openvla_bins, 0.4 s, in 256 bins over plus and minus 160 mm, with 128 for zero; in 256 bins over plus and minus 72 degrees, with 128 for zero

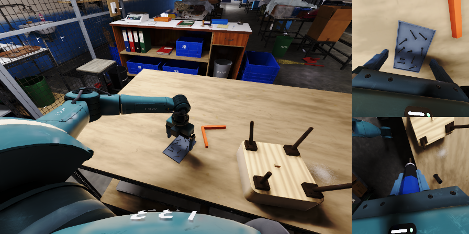R 456 88 184, 0 74 67, 35 -63 69, 31. L 18 111 667, 0 74 68, 80 40 -44, 110. Base. Head 30 42. Camera 577, 0 -74 -67

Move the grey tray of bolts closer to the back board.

128 128 128 128 128 128 1 128 124 125 128 128 128 254 128 128 128 128 128
